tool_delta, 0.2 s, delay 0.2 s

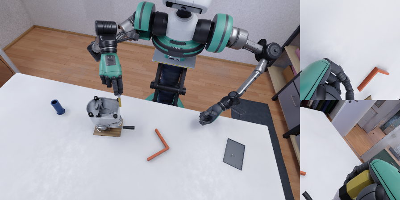R -102 490 420, 0 99 -16, 22 -16 -96, 26, tips 15 23 124, 23 65 125, 7 64 125, -10 44 56, -22 42 51. L 310 751 443, -95 -10 -30, 4 -98 19, 0, tips 18 -40 106, 19 -53 107, 7 -45 63, -10 -43 56, -22 -42 51. Base. Camera 851, 4 80 60, 100 -5 0

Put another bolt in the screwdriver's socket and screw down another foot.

R526501498500501500485t502528491i498484494m500490496r500500500l500500500 L482509528486523479500t500495497i501504498m500500500r500501501l500500500 B500500500
